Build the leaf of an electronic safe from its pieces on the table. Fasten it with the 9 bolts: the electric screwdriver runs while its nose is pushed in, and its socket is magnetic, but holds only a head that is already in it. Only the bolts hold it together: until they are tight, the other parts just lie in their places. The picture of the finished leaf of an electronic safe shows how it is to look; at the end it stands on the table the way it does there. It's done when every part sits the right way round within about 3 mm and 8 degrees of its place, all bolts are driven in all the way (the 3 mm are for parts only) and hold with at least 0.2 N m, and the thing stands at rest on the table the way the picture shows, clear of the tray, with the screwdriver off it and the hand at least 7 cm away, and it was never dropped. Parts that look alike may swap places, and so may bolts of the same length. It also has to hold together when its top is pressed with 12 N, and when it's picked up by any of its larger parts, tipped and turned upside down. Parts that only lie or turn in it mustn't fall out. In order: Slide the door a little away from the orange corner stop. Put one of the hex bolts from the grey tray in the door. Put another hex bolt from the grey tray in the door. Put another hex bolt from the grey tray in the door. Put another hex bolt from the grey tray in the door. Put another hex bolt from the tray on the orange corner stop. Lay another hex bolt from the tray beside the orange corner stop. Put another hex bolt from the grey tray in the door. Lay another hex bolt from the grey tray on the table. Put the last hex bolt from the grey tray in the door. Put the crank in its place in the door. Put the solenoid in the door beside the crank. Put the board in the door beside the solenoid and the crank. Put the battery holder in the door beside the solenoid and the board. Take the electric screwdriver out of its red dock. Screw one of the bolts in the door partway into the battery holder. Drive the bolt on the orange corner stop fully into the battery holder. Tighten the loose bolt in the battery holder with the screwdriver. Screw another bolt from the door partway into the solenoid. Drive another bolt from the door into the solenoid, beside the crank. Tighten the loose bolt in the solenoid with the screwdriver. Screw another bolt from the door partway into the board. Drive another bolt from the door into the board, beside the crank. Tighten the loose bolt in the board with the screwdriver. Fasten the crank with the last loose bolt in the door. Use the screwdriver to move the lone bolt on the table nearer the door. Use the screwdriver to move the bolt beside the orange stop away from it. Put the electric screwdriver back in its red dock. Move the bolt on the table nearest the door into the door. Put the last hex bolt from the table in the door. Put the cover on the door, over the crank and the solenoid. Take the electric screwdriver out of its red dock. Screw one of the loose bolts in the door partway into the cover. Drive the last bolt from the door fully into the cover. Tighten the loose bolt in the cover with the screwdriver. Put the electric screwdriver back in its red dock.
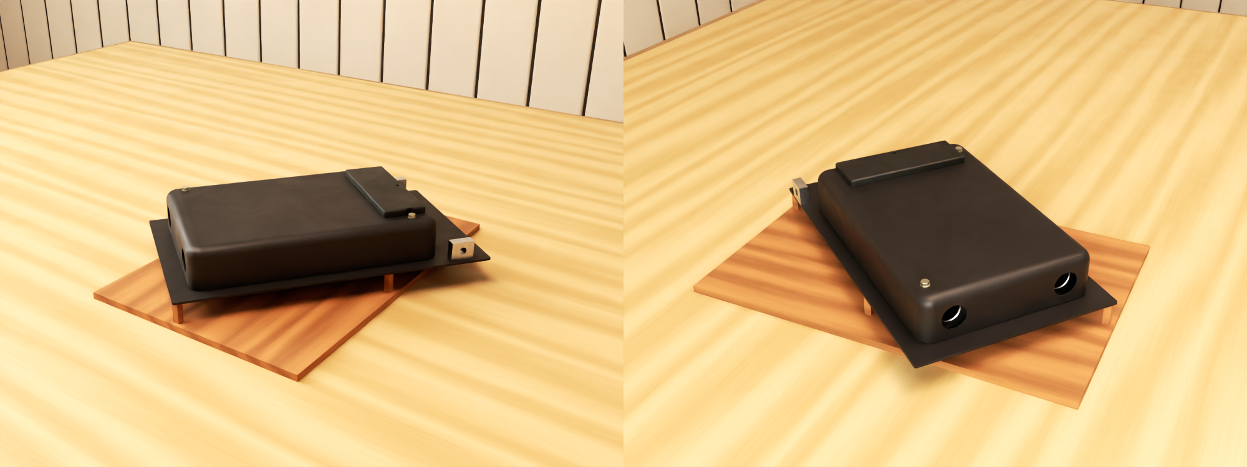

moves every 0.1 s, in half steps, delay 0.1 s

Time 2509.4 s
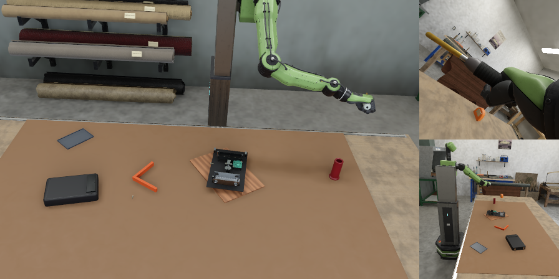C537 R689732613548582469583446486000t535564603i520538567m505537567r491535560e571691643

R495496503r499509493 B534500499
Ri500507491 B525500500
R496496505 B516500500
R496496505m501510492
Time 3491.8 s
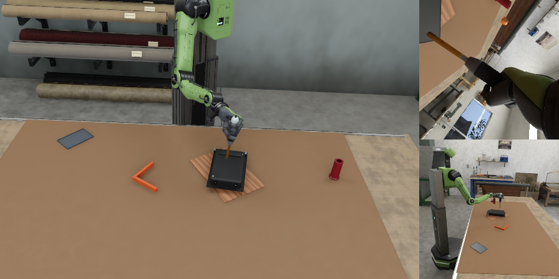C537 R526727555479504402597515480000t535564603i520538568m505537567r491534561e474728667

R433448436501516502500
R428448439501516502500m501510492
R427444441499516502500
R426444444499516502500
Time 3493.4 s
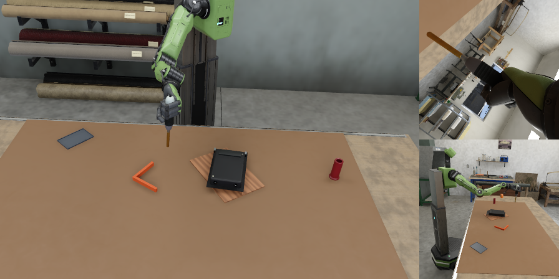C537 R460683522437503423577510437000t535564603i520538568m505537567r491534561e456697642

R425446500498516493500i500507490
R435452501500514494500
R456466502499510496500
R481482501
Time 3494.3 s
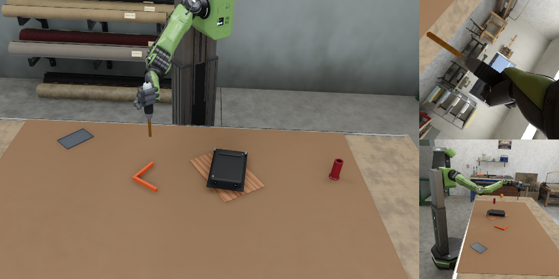C537 R444672521428505431569506428000t535564603i520538568m505537567r491534561e450688640

R513498499501498498500 B500500508
R535498495501496498500 B500500519
R562498488502492499500 B500500530
R579498486502490499500 B500500541
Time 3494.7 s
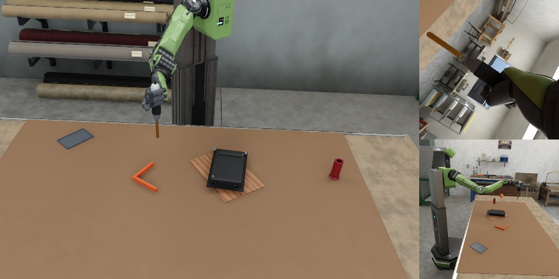C537 R455672519432506427573505432000t535564603i520538568m505537567r491534561e454688639

R583498489502488501500 B500500550
R578498496500488500500 B500500558
R571496501501490498500 B500500565
R565496503501490498500 B500500572
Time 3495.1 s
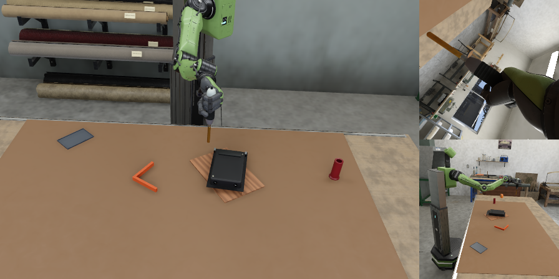C537 R514671514453506412588505453000t535564603i520538568m505537567r491534561e488689631

R559498508501492498500 B500500577
R552498510501492498500 B500500581
R542498513 B500500583
R529498512500496500500 B500500584
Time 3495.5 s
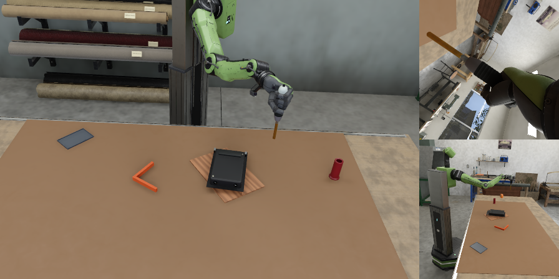C537 R570672524476507403597505476000t535564603i520538568m505537567r491534561e514688631

R518498510500496500500m501510492 B500500584
B500500583
R500498503 B500500580
R490498498502502499500m500510492 B500500575
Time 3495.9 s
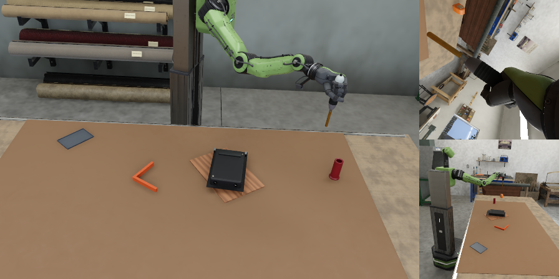C537 R631672552504506400600505504000t535564603i520538568m506537567r491534561e552688642

R477498489502504499500i501507490 B500500569
R466498481500506500500 B500500562
R462498474501506502500 B500500554
R457498469503508501500 B500500544
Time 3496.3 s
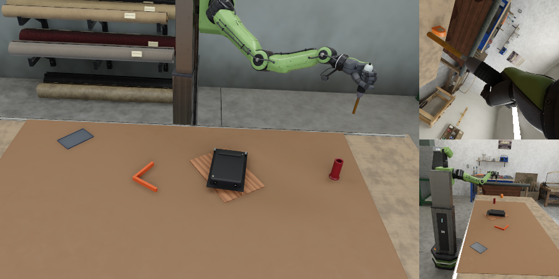C537 R661672574519506402598506519000t535564603i520538568m506537567r491534561e568689650

R451498461502510499500m499510492 B500500535
R448500455500510500500 B500500525
R443500450500510500500 B500500514
R441498448500510500500
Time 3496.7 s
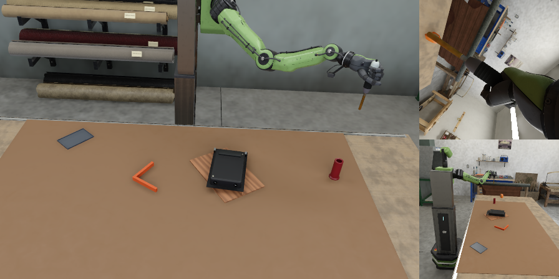C537 R665672578520506402598506520000t535564603i520538568m505537567r491534561e570689650

R444498453502510499500
R457500465502508499500
R476498483
R492498497
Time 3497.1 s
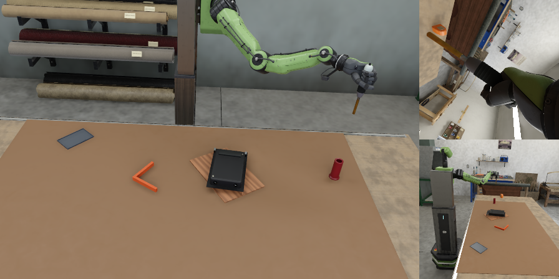C537 R655672569514506401599505514000t535564603i520538568m505537567r491534561e564688645

hold
Rm500510492
hold
hold
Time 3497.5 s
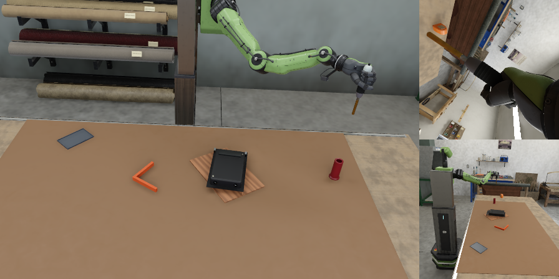C537 R654672569513506401599505513000t535564603i520538568m505537567r491534561e563688644

hold
R499498503500500500500
E495499
E474497
E442493
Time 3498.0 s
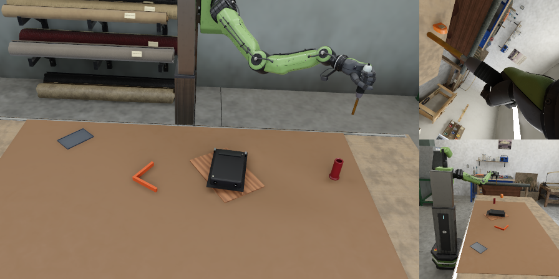C537 R654671569513505401599505513000t535564603i520538568m505537567r491534561e562688644

E412490
E398489
E406490
E434493
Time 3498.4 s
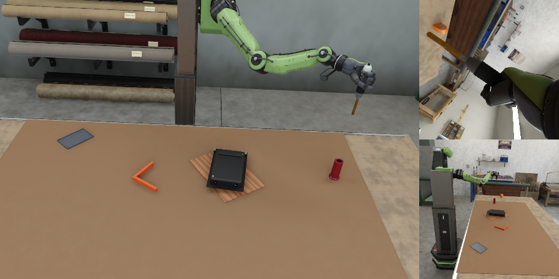C537 R654671569513505401599505513000t535564603i520538568m505537567r491534561e562688644

hold
hold
Rr499508494
hold
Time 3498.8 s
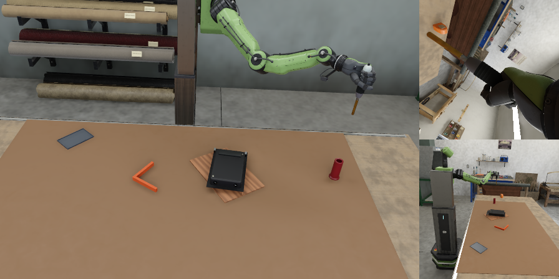C537 R654671569513505401599505513000t535564603i520538568m505537567r491534561e562688644

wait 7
Rr500507493
hold
hold
hold
hold
hold
Ri500507490
Rm501510492
hold
Rr499508493
Rm500510492
Ri501507490
hold
hold
hold
Rm499510492
R502502504
R502510504e503512503
R500524503e502526501
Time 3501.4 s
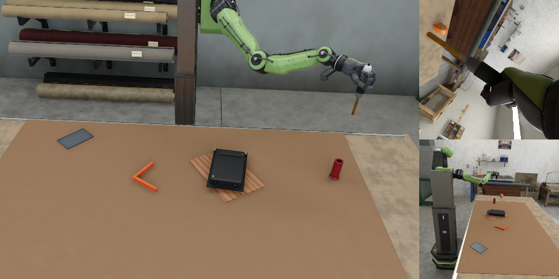C537 R654672569513505401599505514000t535564603i520538568m505537567r491534561e562688644

R500534503e502538501
R502542501e502546501
R502552504e503554503
R502560504e503564503
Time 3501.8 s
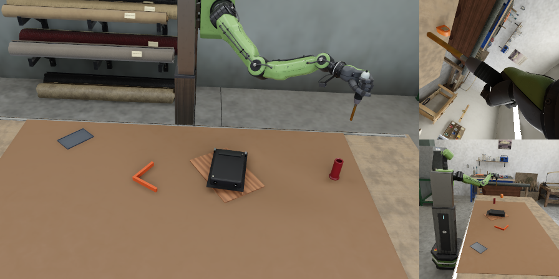C537 R654680568513505401599505513000t535564603i520538568m505537567r491534561e562695644

R502566504e503572503
R500572503e504580501
R500574503e507590501
R500576503e510598500
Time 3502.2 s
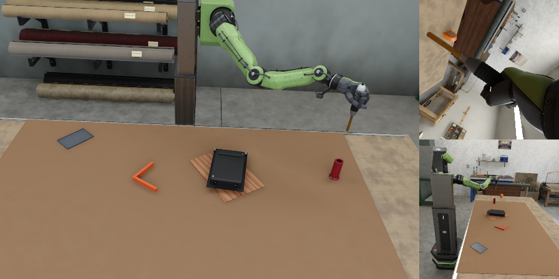C537 R654694569514506401599505515000t535564603i520538568m505537567r491534561e561707644

R500574503e514604501
R502570504m500510492e517608501
R502566504e517610501
R501560506e520612501
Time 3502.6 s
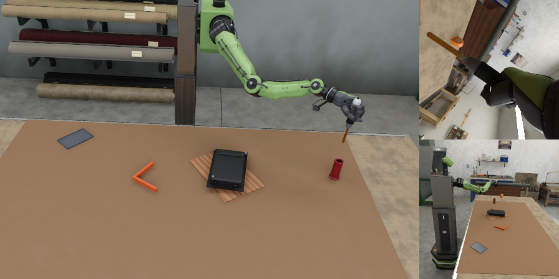C537 R654709569515507401599506516000t535564603i520538568m505537567r491534561e560718644

R499550504e521608499
R500540503e521600499
R500528503e523590500
R502518504e523576500
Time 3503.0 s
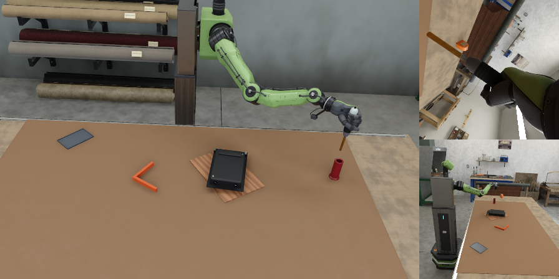C537 R654720568515507401599506516000t535564603i520538568m505537567r491534561e560729644

Re520558501
Re517542501
Re513528500
hold
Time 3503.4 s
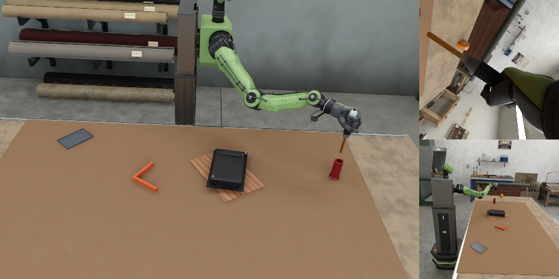C537 R654721569514505401599505514000t535564603i520538568m505537567r491534561e562736644

hold
Rm501510492
R499504504
R508514509503498500500
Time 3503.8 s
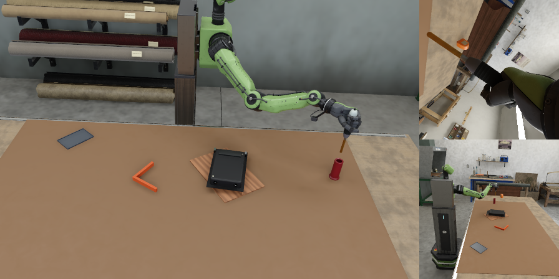C537 R654721569513505401599505513000t535564603i520538568m506537567r491534561e563738644

R514524514503494500500
R516530515
R513530513502494501500m500510492
hold
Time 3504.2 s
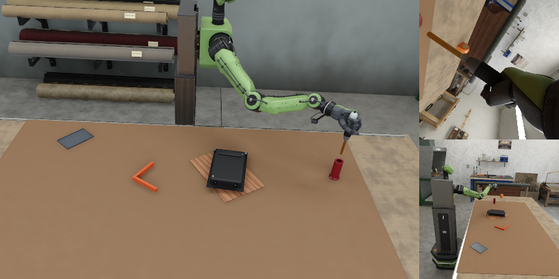C537 R657726571516506401599505516000t535564603i520538568m506537567r491534561e563740645

R503506505m499510492
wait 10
Ri501507491
hold
hold
hold
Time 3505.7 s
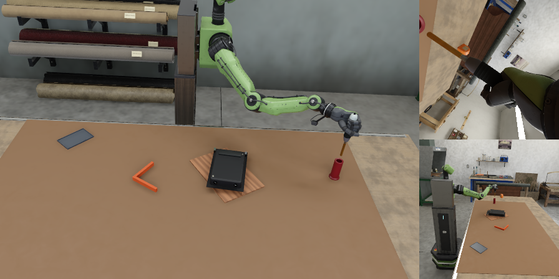C537 R657727571517506402598505517000t535564603i520538568m505537567r491534561e563741646

hold
hold
hold
hold
hold
hold
hold
hold
hold
Ri501507490m500510492
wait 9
R500504503501498498500
R499514504
R499526504501496498500
R499536504500494500500
R500546503500494500500
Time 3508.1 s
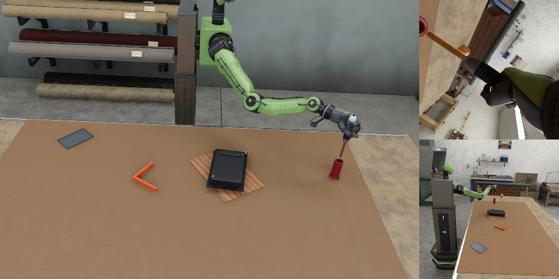C537 R657731571519506402598504519000t535564603i520538568m505537567r491534561e561742645

R502552504502494501500
R505554504502494501500r500508494
R506552505502492501500i500507490
R506550505501492498500
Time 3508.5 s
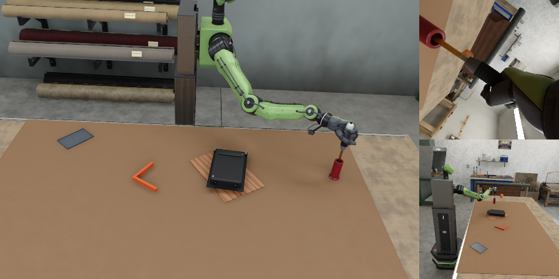C537 R658740571522506403597505523000t535564603i520538568m505537567r491534561e559745646

R503548505503494500500
R502544507502494501500
R502538507i501507490
R501532506502496501500m501510492r499508493
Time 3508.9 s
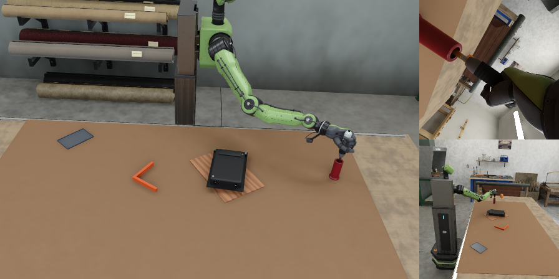C537 R659750572527506404596504527000t535564603i520538568m505537567r491534562e559747648

R497526503
R496520502500496500500
R496516502
R499512504m500510492
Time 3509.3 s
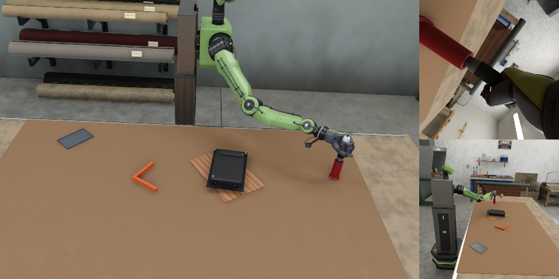C537 R659756572529505404596504529000t535564603i520538568m506537567r491534561e559749648

hold
Rm499510492
R499500504503500500500
hold
Rr499507493
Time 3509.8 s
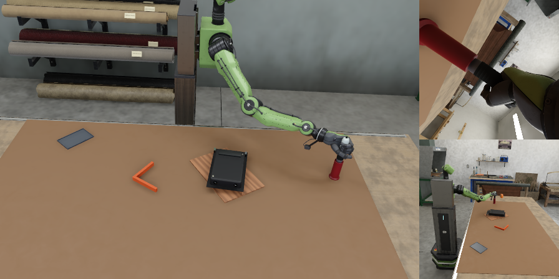C537 R659758572530505405595504530000t535564603i520538568m505537567r491534561e559749649

hold
R500500503500500500500t500500501i500500502m500503498r500501499
Rt499489510i500496520m500501509r500500503
Rt497463522i501517549m500514537r499503527
Rt489445520i502554555m499545553r497526552
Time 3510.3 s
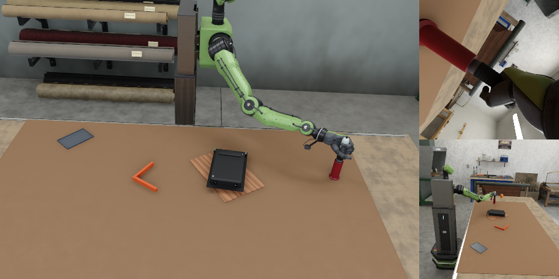C537 R659758572530505405595504530000t535549616i520535592m505538582r490532571e560749649

Rt484446509i502565534m499565543r497565552
Rt487463499i500545506m499553518r498563530
Rt490479496i499519497
R499500502t494489497i499509497m500510499r500515498
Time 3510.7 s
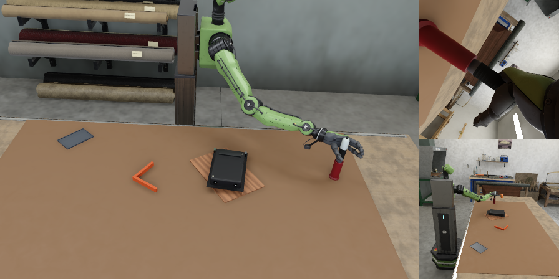C537 R659758572530505405595504530088t520496625i521599626m504600626r487594624e560749649

Rr500510498
Ri500503499
R498498509500498500500i500501500
R493498531501492498500
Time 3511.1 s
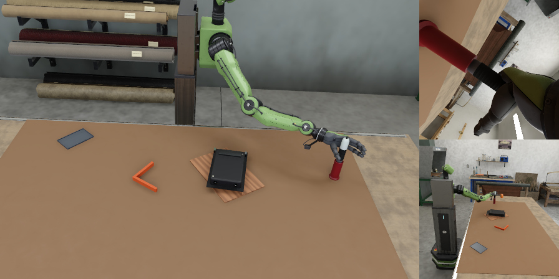C537 R659758572530506405595504530096t515488623i521606624m504606625r487606622e559749649

R488498552501486498500
R486498568500482500500
R487500577500480500500
R486502581500478500500i500501500
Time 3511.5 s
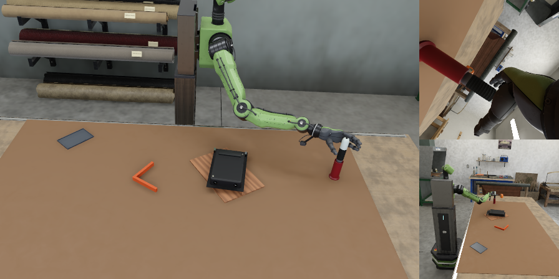C537 R657758586540505409591503541096t515488623i521605624m504606625r487607622e547754645

R486502581500478500500
R488502572500480500500
R489502555500482500500
R494502529
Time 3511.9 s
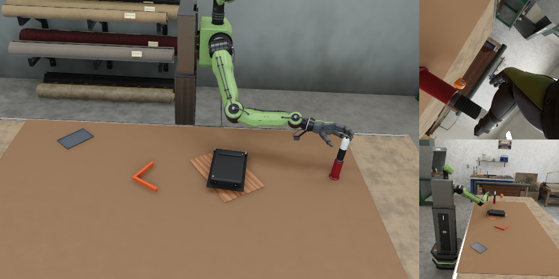C537 R655758599552505415585503552096t515488623i521605624m504606625r487607622e539754643

hold
hold
hold
hold
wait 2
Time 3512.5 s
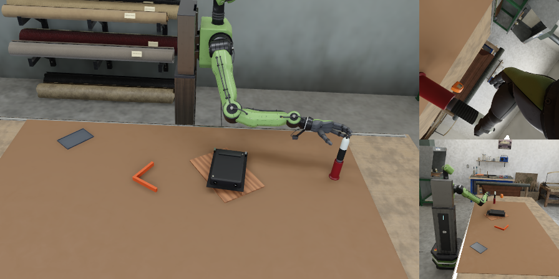C537 R655758602554505416584503554096t515488623i521605624m504606625r487607622e536754642

hold
R499498502
hold
hold
hold
hold
R500500500
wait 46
R500494500
R500484500e500484500
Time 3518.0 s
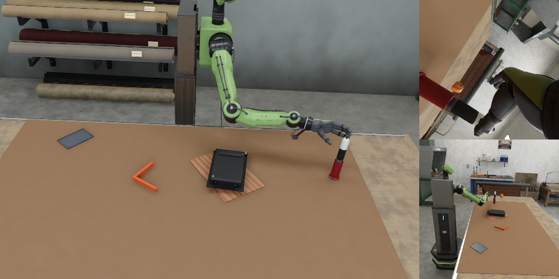C537 R654758602554505416584503554096t515488623i521605624m504606625r487607622e536754642

R500470500e500470500
R500458500e502458501
R502450501e502450501
R500440500e502440501
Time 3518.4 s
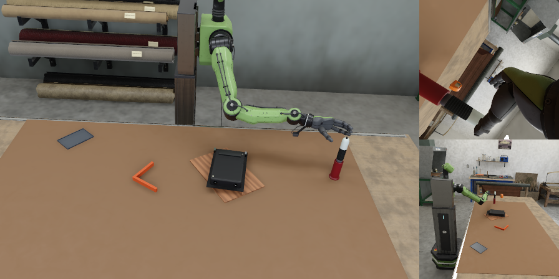C537 R654753602554505416584503554096t515488623i521605624m504606625r487607622e536748642

R500434500e500430500
R500428500e500422503
R502426501e502416507
R502426501e502412510
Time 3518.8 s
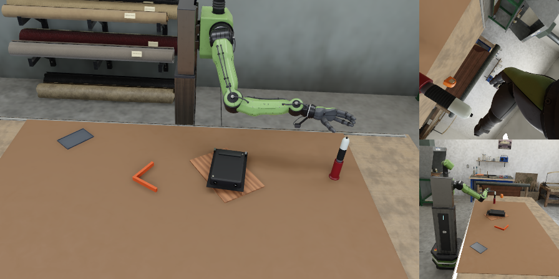C537 R654739601554505416584503554096t515488623i521605624m504606625r487607622e536737641

R503432500e503410513
R503438500e505412517
R504446501e505416519
R504456501e505424519
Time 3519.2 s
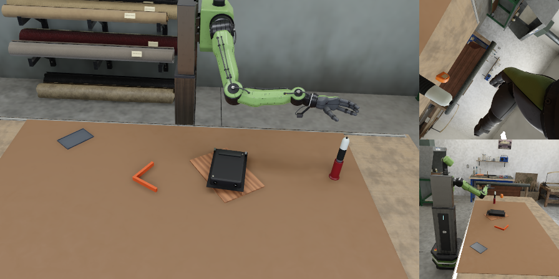C537 R654723602554504416584502554096t515488623i521605624m504606625r487607622e536722639

R503470500e506436521
R503484500e505450519
Re505466517
hold
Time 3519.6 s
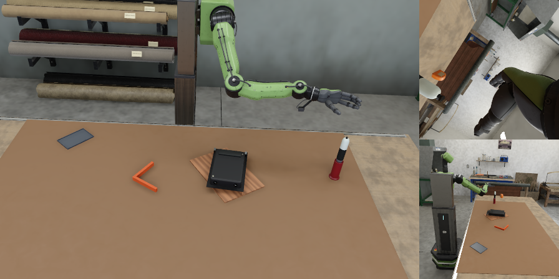C537 R654718602554505416584503554096t515488623i521605624m504606625r487607622e536715641

hold
hold
hold
hold
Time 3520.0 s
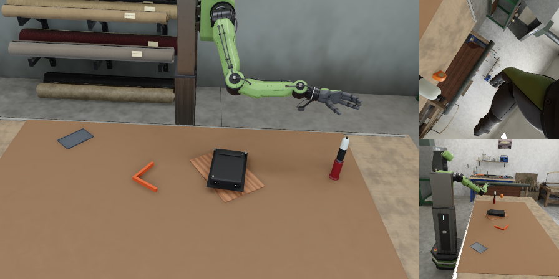C537 R654718602554505416584503554096t515488623i521605624m504606625r487607622e536714642

hold
hold
hold
hold
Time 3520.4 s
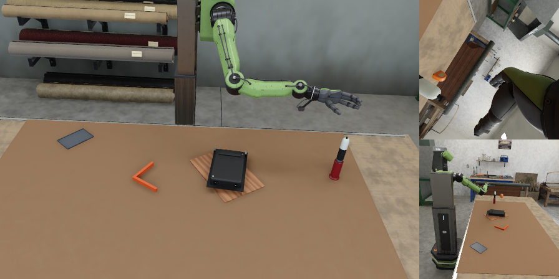C537 R654718602554505416584503554096t515488623i521605624m504606625r487607622e536714642

hold
hold
hold
hold
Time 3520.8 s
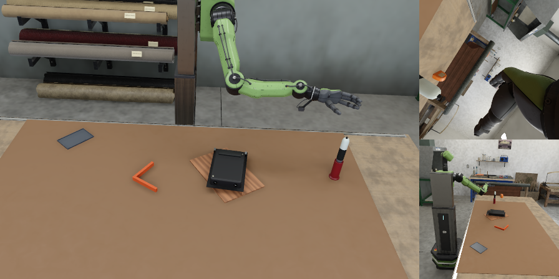C537 R654718602554505416584503554096t515488623i521605624m504606625r487607622e536714642

done
